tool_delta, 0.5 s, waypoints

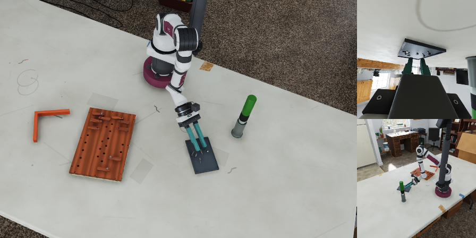R 217 1222 735, 47 57 -68, 82 0 57, 20. Camera 1255, 9 82 57, 99 -11 0

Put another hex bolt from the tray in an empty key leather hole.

R502501502499500500490
